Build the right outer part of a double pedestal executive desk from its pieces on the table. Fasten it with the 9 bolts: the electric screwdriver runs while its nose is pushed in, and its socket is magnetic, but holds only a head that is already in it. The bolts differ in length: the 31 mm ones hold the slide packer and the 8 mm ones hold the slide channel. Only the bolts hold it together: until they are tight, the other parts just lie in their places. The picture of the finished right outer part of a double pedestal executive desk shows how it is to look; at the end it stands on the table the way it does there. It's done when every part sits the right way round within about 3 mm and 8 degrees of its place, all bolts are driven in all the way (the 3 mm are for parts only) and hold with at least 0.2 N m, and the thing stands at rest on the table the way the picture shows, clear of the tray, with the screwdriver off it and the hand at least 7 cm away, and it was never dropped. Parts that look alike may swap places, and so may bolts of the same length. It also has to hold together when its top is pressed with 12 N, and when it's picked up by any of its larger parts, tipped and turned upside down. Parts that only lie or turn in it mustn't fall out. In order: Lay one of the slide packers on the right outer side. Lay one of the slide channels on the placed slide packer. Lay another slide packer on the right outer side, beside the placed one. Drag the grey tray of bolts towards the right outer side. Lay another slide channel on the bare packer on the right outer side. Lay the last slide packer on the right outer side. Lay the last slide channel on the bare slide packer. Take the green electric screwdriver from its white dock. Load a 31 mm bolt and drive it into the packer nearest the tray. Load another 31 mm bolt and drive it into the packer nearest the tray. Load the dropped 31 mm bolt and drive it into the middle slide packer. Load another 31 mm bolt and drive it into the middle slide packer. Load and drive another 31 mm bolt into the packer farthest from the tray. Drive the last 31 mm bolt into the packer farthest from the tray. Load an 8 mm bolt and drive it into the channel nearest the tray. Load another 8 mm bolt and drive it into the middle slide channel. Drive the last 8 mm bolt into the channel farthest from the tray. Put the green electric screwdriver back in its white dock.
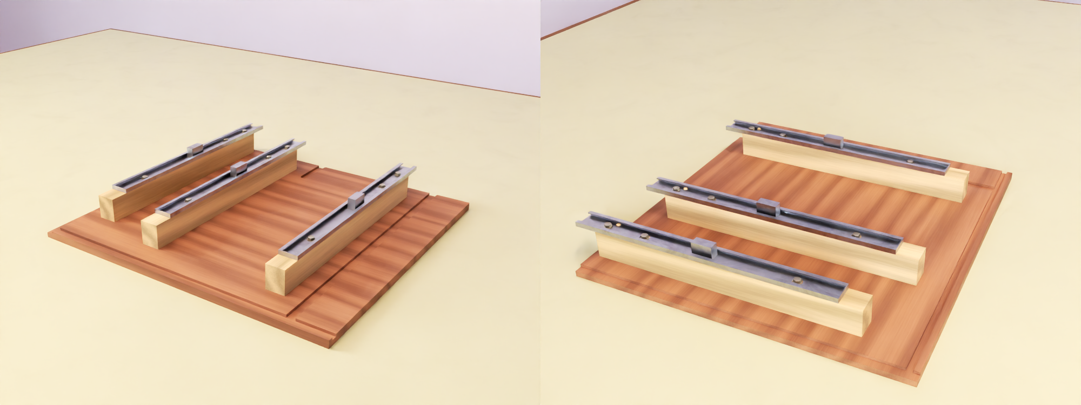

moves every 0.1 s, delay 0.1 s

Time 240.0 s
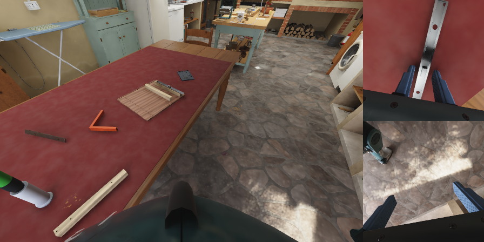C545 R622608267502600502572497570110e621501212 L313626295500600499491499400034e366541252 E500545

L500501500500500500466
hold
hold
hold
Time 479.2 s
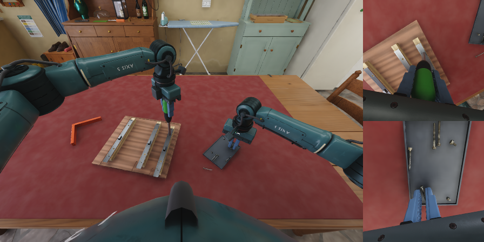C545 R555628341500600500416500555009e606571286 L487588354500600499560499420031e424537313 E500545

R501506501
R501506501
R500504501
hold
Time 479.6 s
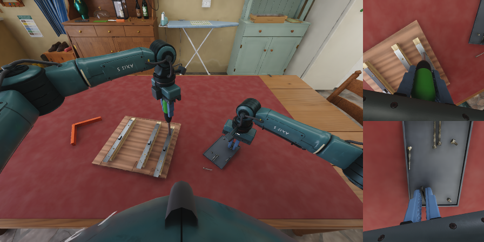C545 R556629342500600500416500555009e606571286 L487588354500600499560499420031e424537313 E500545

hold
hold
R500503500500500500491
hold
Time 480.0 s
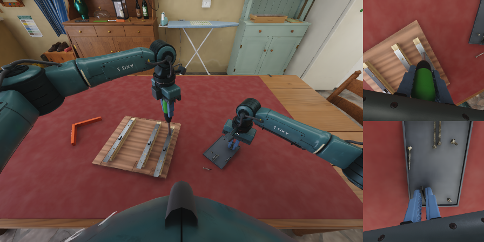C545 R556629341500600500416500555005e606571286 L487588354500600499560499420031e424537313 E500545

R500503501
hold
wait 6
L499505500
L499502500
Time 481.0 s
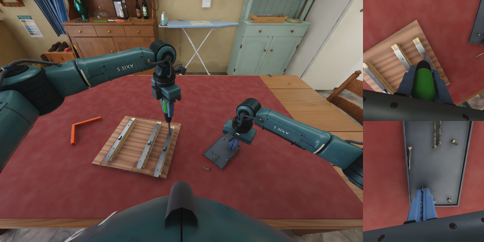C545 R556629341500600500416500555002e606571286 L487588354500600499560499420031e424537313 E500545

L500499500
L500498500499500500500
L500497500
L500495500
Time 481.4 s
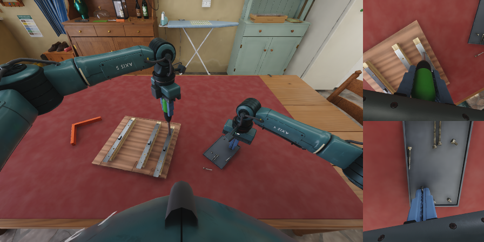C545 R556629341500600500416500555002e606571286 L487587353501600499560499420031e424537312 E500545

L500493500
L500496500
hold
hold
